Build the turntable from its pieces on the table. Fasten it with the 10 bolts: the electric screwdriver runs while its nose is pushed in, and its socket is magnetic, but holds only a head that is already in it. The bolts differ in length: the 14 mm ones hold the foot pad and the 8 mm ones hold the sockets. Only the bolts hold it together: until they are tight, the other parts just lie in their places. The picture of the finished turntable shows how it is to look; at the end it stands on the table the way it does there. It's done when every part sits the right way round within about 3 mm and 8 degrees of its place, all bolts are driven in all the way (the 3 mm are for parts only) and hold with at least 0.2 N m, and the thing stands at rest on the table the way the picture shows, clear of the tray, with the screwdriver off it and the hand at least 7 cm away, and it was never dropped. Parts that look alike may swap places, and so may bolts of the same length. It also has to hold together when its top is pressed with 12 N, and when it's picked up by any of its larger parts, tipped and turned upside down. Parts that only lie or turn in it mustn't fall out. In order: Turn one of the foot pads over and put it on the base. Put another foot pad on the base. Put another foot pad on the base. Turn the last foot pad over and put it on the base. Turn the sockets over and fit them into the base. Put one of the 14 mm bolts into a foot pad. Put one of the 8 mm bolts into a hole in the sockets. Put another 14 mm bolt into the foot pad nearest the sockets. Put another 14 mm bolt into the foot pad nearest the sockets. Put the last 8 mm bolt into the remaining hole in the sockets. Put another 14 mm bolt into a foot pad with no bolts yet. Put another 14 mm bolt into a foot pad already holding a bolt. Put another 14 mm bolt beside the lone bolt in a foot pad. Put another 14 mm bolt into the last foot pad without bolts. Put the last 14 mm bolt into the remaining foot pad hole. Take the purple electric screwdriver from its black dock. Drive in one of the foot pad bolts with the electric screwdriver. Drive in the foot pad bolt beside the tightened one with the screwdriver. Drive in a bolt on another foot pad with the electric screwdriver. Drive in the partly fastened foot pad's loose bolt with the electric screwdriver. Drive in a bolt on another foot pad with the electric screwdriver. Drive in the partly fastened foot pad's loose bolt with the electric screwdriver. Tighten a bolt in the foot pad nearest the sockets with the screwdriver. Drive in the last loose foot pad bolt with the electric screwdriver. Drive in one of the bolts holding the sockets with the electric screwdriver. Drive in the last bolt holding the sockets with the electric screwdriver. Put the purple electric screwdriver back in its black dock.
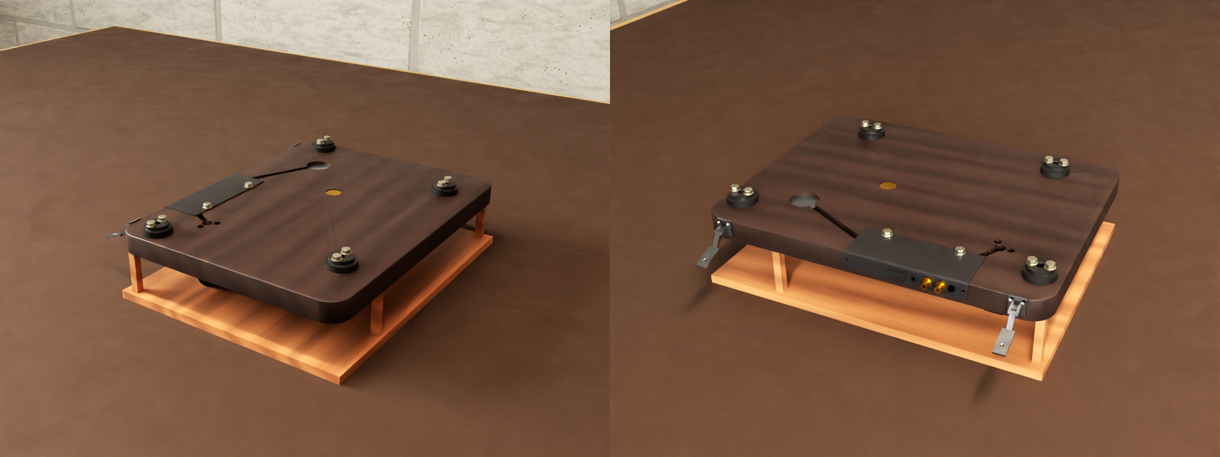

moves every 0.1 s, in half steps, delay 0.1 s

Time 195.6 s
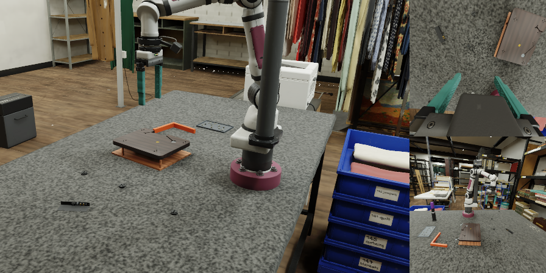C521 R464577523500600500539500592080

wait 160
R498504500500502498460
R496514499497504494460
R489530496494508487460
R481550493488514478460
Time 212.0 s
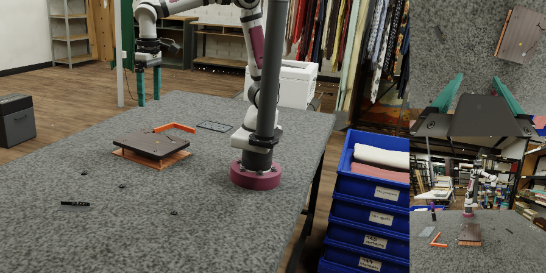C521 R463579523502600499541500591066

R474568492483522472471
R468582491481526469500
R466592489478528465500
R466594487476530465500
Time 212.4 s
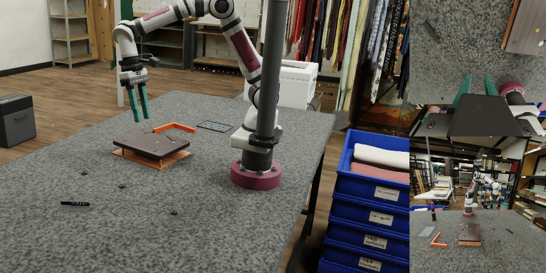C521 R457596521526595483557500582030

R465594485475532470500
R465594485473530472500
R467596485472530474500
R468598487472530476500
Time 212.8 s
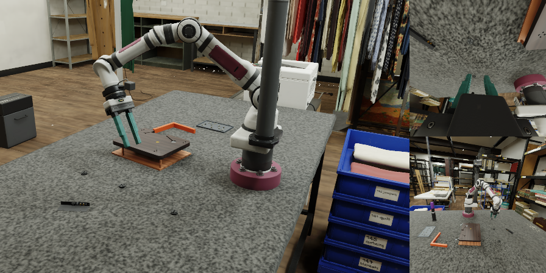C521 R450616518540582459573499568030

R468596489472530480500
R468590491475526486500
R474582492480522491500
R483566495487516494500
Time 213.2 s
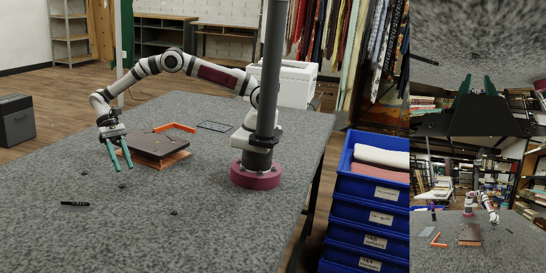C521 R444635516541567439584499555030

R489548498491510497500
R494528501
R498516500
hold
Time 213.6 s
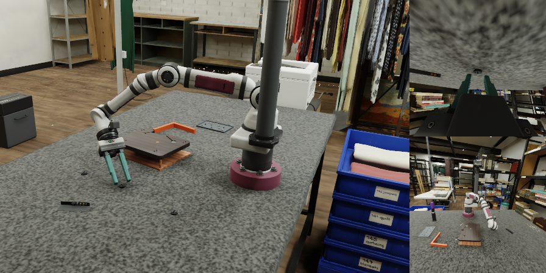C521 R443642515540564434586499551030

hold
hold
hold
hold
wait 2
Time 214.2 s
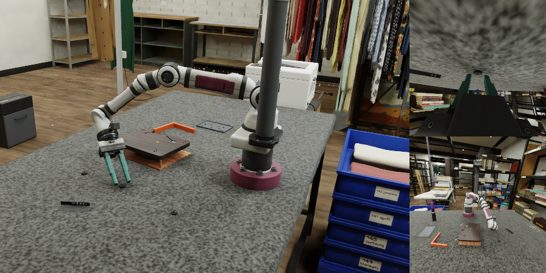C521 R443642515539564434586500551030

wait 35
R500502500
R500506500
R500508500
R500510500
R500510500500500502500
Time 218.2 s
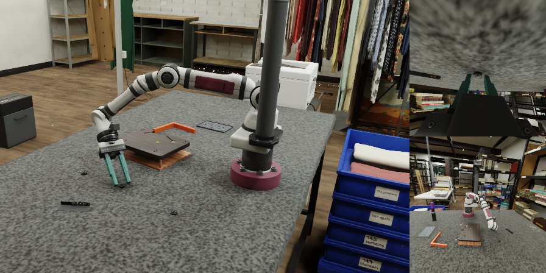C521 R443643515539564434586500551030

hold
R500502500500500500497
hold
hold
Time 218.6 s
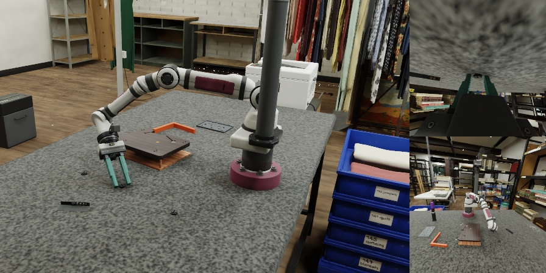C521 R443644515539565434586500551030

R500500500500500500497
hold
R500500500500500500497
hold
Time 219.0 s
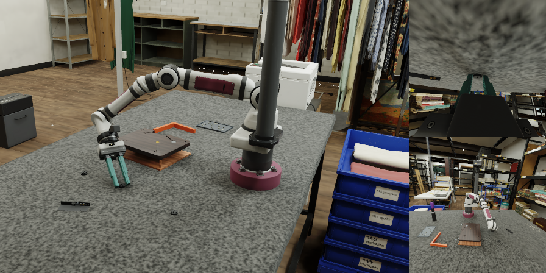C521 R443644515539564434586500551021

R500500500500500500497
hold
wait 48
R500496500
R500490500504500501500
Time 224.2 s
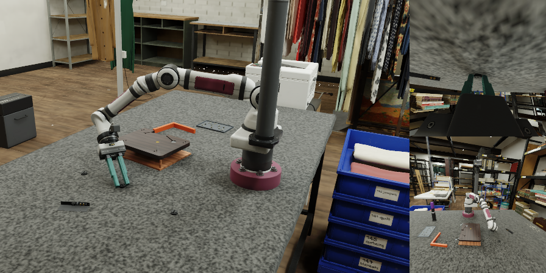C521 R443644515539564434586500551021

R498488500512498502500
R500488500520496501500
R500492502531494501500
R500496502537494504500
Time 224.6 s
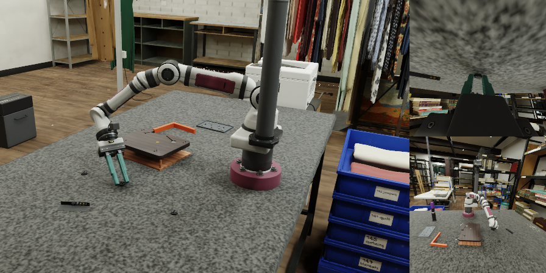C521 R443642515539570440585497552021

R498498502539494506500
R498498502538496508500
R498498502538496508500
R498498502538496510500
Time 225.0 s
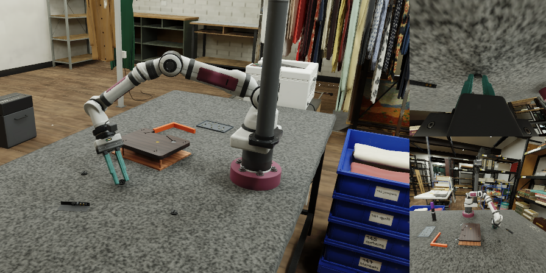C521 R443641516538585462584486553021

R499498504538496512500
R499500504537498514500
R498500502535498517500
R498498502535498519500
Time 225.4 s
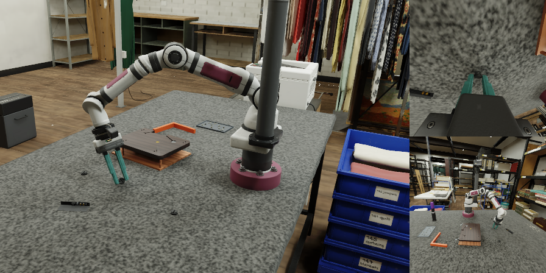C521 R443641517531594488584479549021

R498500502534498523500
R499502504532498525500
R499502504528498526500
R499500504525498528500
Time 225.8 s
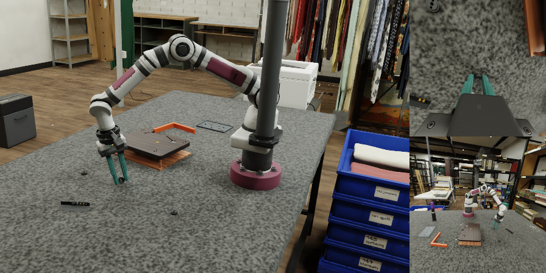C521 R442641517513598514587482545021

R497502505521498531500
R496506503515498532500
R500508502508498525500
R502508498501500516500
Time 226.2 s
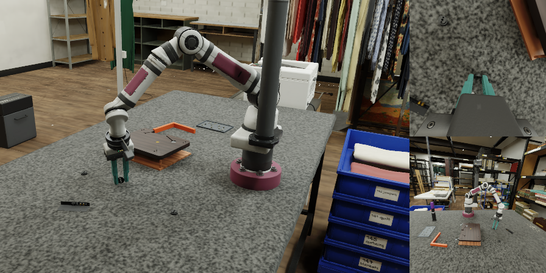C521 R442642518494596527589493545021

R503508495493500505500
R505506491489500496500
R506504487485500492500
R506504487480500489500
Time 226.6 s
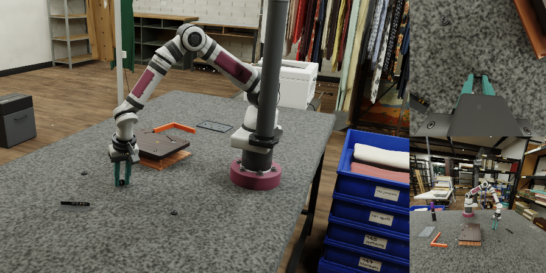C521 R442644517489597523589500545021

R508504487476500488500
R508506487476500488500
R508508487480500491500
R506508489485502492500
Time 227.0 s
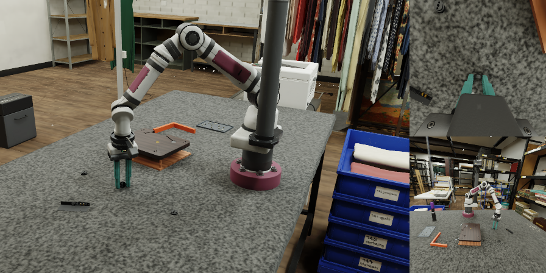C521 R444644514496600507589500545021

R505508491489500494500
hold
R502506498
R500504500500502500505
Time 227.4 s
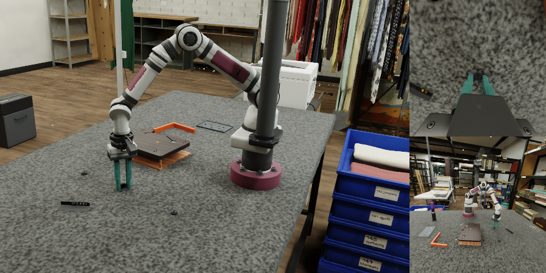C521 R444645512500600501589500546021

R500504500
R500504500500500500500
hold
hold
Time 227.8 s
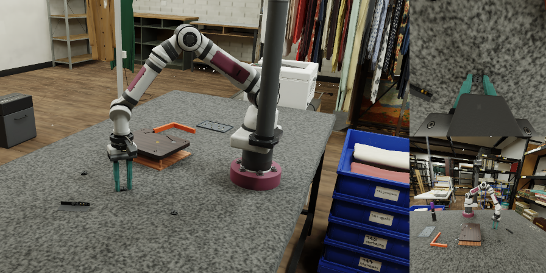C521 R444646512500600501589500545025

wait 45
R500500500500500500475
hold
hold
hold
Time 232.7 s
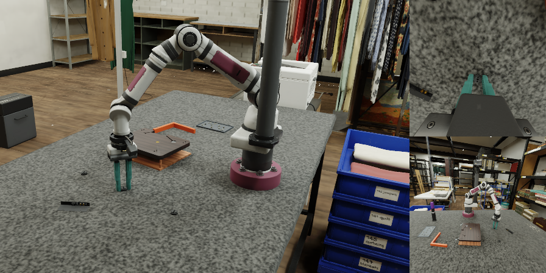C521 R444646512500600501589500545020

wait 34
R500498500
R500494500
R503484504
R503470508500498500500
R507456519500492500500
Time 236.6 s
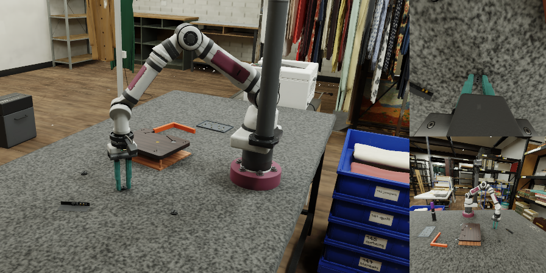C521 R445643513499600500589501545020

R514448538500484500500
R519444558500476500500
R527446577500470500500
R533452590502468500500
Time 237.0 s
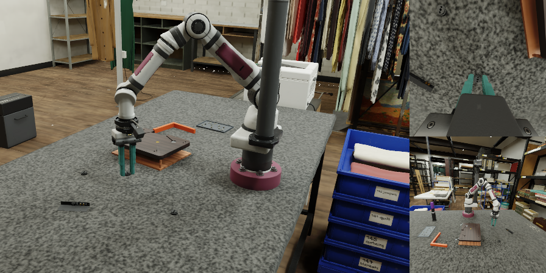C521 R447634520498600500584502554020

R538460599504466499500
R541468603504464499500
R543478602504464499500
R540492595504466497500
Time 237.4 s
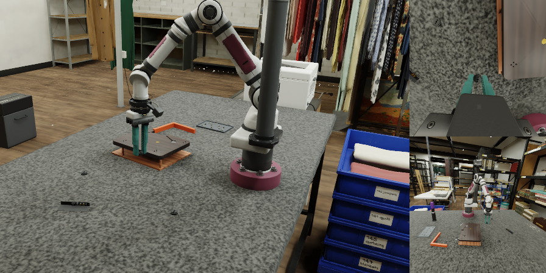C521 R456624542497600499566503575020

R536510583503472495500
R529522564503478495500
R519530540504486497500
R511528520502492498500
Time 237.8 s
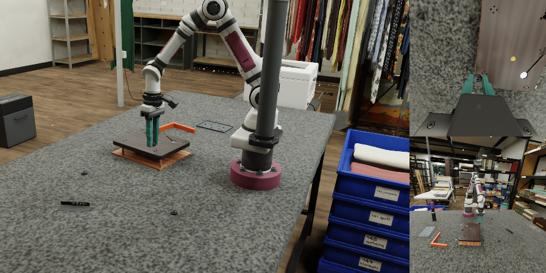C521 R462626556499600499552502585020

R506520509
R501512504
hold
hold
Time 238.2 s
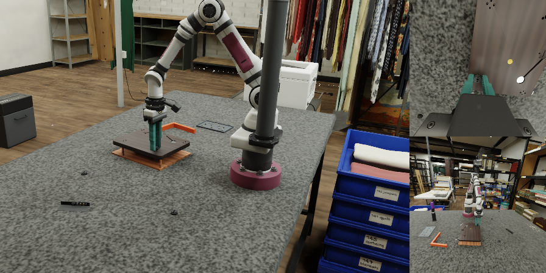C521 R463631559500600500549500587020

hold
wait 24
R500504500502500502500
R500508500
R500506500
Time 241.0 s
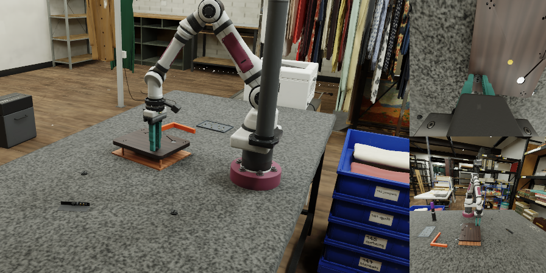C521 R463631559499600501549500587020

R500504500
hold
R500502500
hold
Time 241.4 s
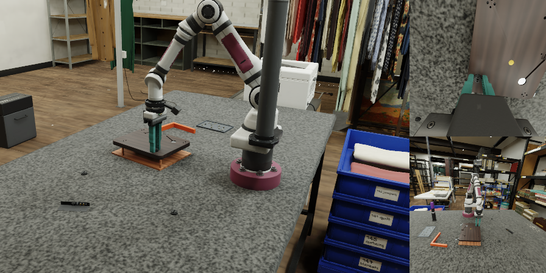C521 R463632559499600501549500587020

R500502500500500500514
R500502500500500500508
R500500500
hold
hold
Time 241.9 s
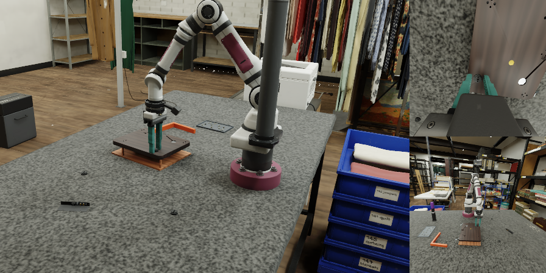C521 R463632559499600501549500587028

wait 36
R500496502
R498488500
R496478499500498500500
R487472494500496502500
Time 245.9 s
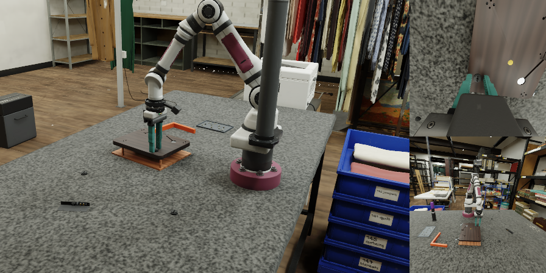C521 R463630559499600501549500587028

R470468489501492504500
R446470482503488508505
R423480474504484510500
R406492469504480512500
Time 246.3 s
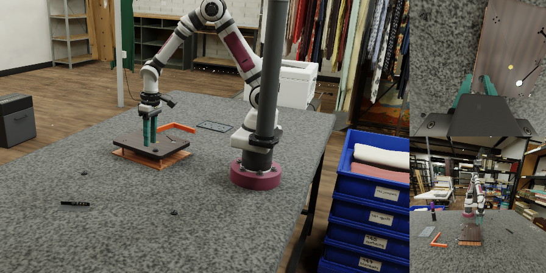C521 R455624557495600502543500590028

R401502463502480512500
R401512461502480512497
R398520460504482514500
R398528458504482514500
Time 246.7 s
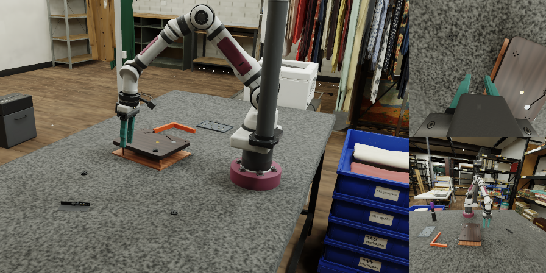C521 R434625549488599504530500595030

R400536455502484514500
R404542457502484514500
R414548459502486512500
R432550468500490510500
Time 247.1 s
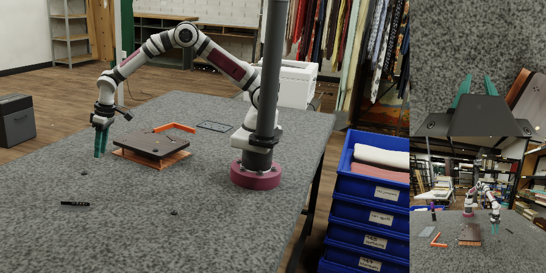C521 R414633540481598505519499598030

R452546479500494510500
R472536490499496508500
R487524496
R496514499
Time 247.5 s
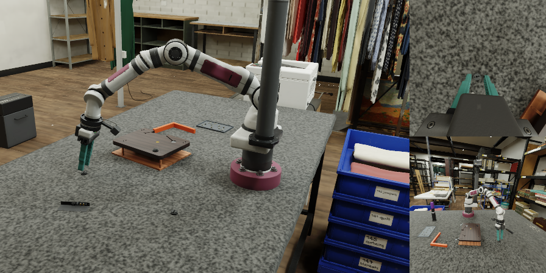C521 R406641536476597504515500599030

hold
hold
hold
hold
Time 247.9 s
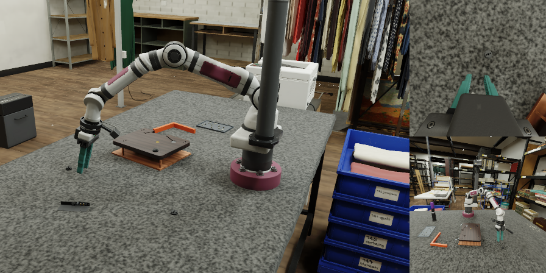C521 R405642536475597504514500599030

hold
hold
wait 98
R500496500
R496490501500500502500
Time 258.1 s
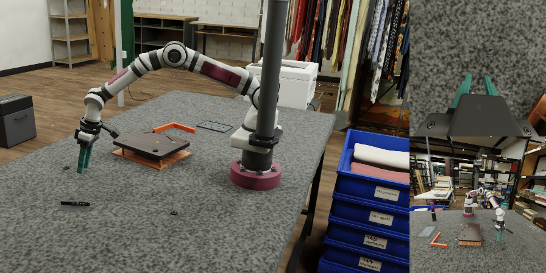C521 R405642536475597504515500599030

R490484504501500504500
R474482512502500510500
R455482523503500518500
R440490530504500524500
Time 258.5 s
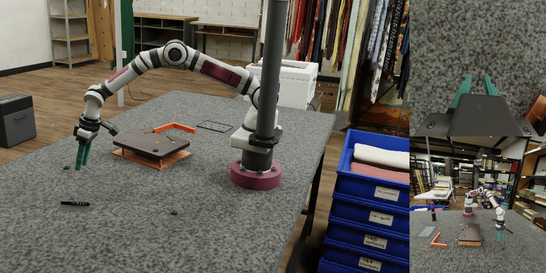C521 R401639538470595504515500599030

R434500531504500526500
R441510526504500524500
R458518519503500518500
R476518512
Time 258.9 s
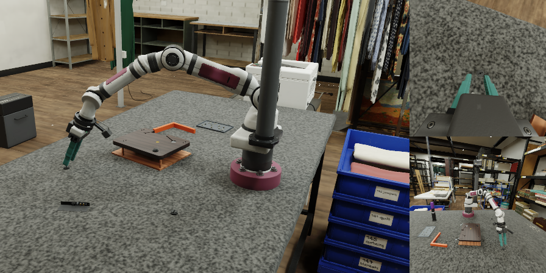C521 R391639543457590506515500599030

R489514506501500506500
hold
R500504500
hold
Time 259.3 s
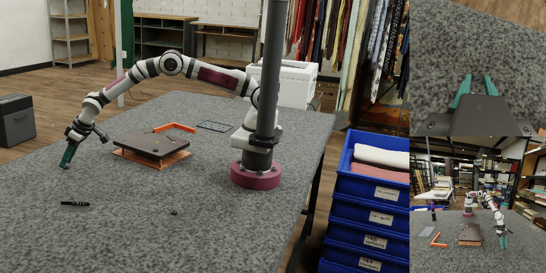C521 R387642545453588507515500599030

hold
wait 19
R500502500
R500504500
R500508500
